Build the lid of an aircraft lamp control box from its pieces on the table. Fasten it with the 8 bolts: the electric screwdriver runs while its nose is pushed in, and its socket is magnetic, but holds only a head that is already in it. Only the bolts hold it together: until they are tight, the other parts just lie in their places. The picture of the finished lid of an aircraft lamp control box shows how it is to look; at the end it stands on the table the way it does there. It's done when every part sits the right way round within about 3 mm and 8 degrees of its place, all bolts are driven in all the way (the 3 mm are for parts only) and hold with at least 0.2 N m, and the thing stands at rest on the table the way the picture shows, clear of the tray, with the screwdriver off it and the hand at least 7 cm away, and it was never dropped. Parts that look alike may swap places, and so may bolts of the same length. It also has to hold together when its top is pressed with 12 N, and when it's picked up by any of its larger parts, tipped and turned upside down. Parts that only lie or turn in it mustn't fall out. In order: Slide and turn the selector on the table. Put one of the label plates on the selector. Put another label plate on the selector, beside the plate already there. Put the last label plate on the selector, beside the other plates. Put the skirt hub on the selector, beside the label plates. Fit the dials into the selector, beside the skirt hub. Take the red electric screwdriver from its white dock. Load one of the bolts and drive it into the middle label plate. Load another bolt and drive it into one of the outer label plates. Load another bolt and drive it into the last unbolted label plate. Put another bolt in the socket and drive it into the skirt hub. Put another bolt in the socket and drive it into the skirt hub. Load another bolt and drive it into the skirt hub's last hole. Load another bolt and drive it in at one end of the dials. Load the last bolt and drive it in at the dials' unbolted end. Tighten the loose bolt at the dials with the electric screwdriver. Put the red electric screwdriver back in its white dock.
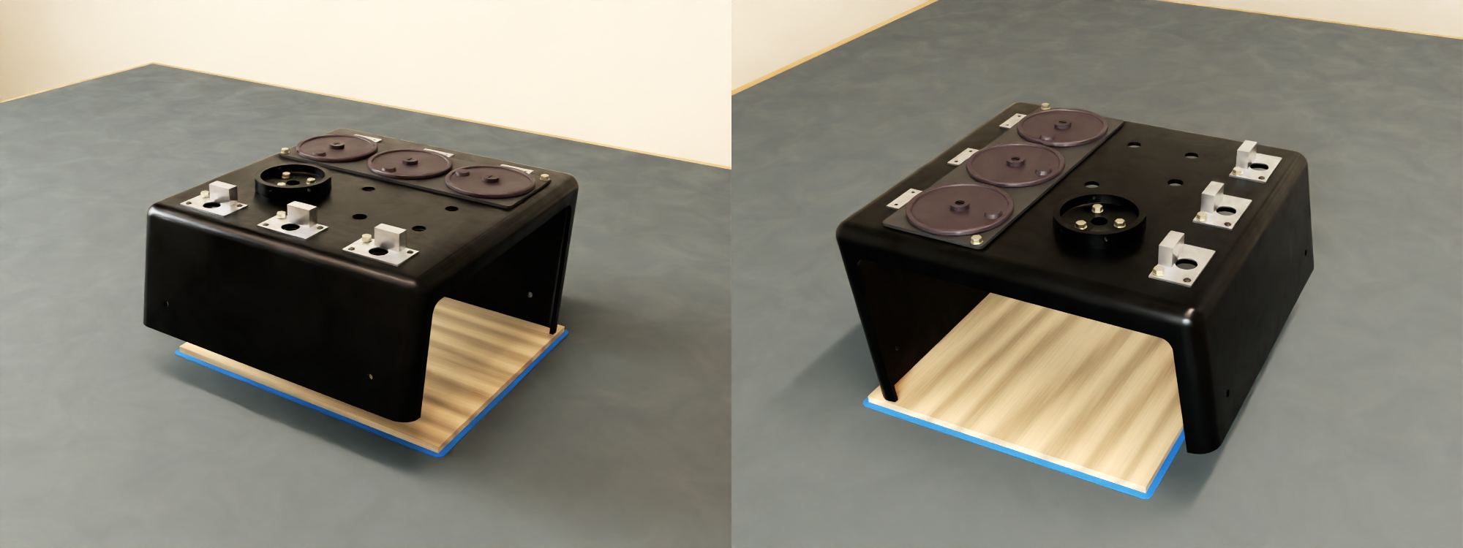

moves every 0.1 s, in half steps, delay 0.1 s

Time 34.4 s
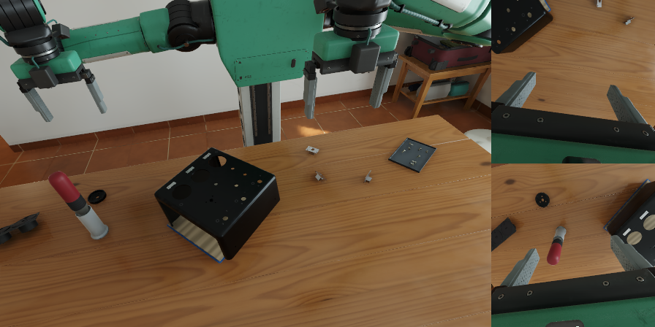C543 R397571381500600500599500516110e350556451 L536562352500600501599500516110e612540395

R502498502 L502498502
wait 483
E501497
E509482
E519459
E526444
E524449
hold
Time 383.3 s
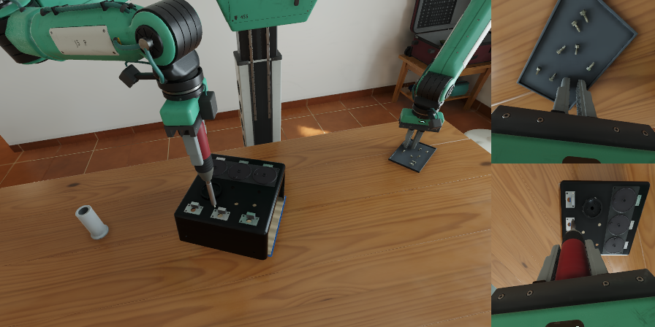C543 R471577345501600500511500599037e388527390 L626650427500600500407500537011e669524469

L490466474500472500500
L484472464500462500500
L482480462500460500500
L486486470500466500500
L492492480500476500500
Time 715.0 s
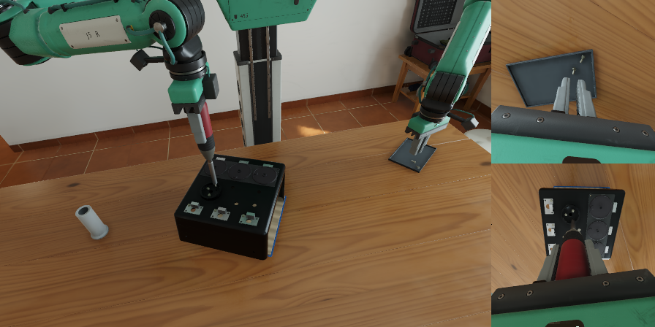C543 R471576361501600500511500599036e383529395 L621642410500600500409500459011e666538475

hold
hold
hold
hold
hold
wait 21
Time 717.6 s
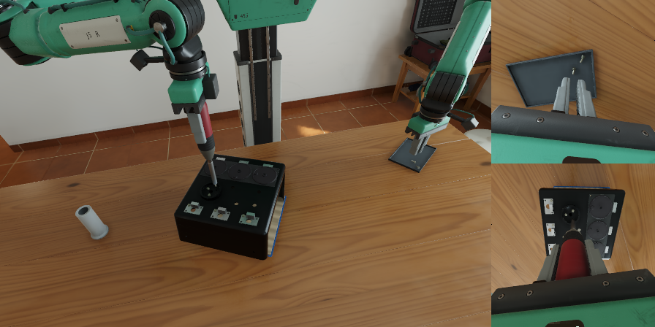C543 R471576361501600500511500599036e383529395 L621642410500600500409500459011e666538475

hold
hold
hold
hold
hold
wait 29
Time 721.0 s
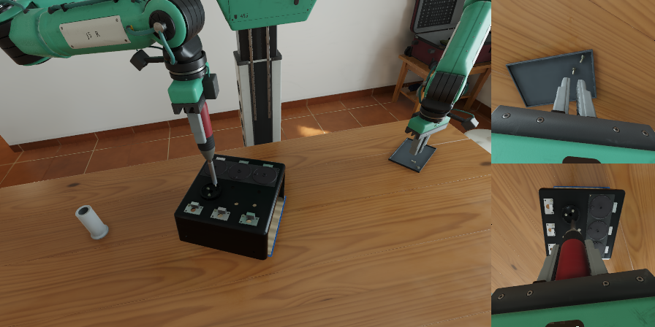C543 R471576361501600500511500599036e383529395 L621642410500600500409500459011e666538475

hold
hold
hold
hold
hold
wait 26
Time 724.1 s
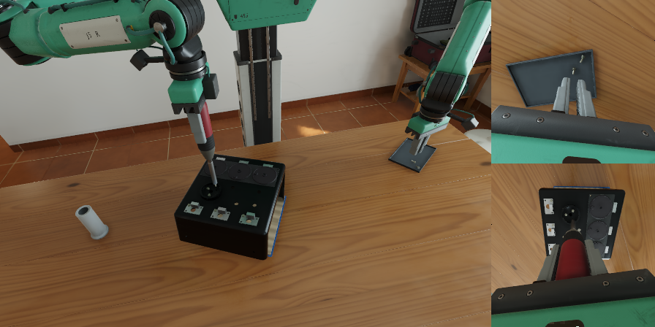C543 R471576361501600500511500599036e383529395 L621642410500600500409500459011e666538475

hold
hold
hold
hold
hold
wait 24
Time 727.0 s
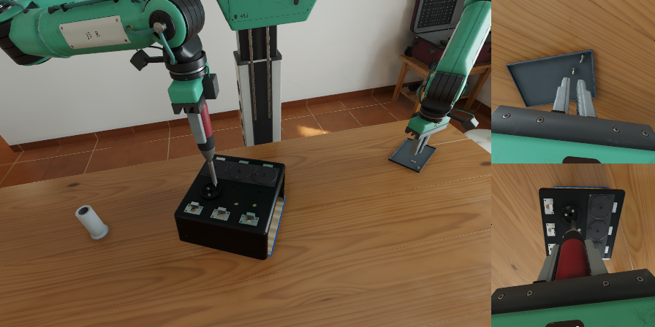C543 R471576361501600500511500599036e383529395 L621642410500600500409500459011e666538475

hold
hold
hold
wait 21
L500502502
L498508502
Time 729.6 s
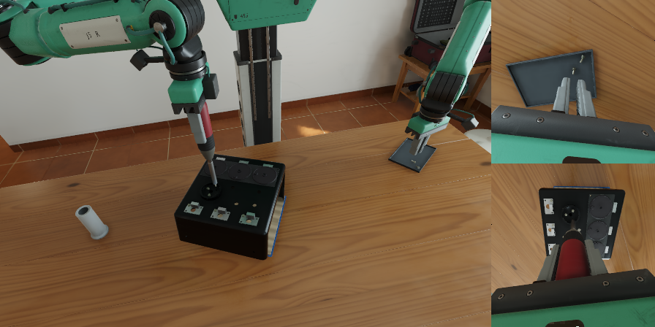C543 R471576361501600500511500599036e383529395 L621642410500600500409500459011e666538475

L498518502
L498526502
L500530504500498498500
L500526504
L500518502
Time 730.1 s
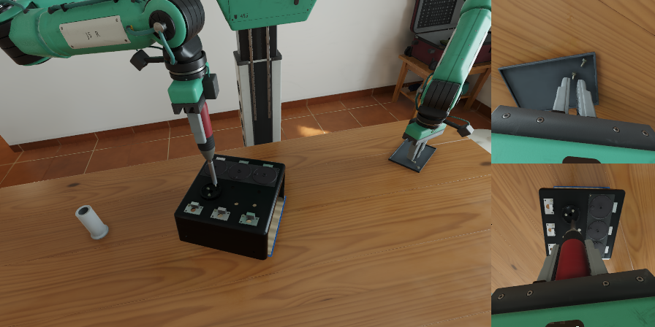C543 R471576361501600500511500599036e383529395 L621648410500600500409500458011e665541474

L500512502
L500506502
L500502502
hold
L498500502
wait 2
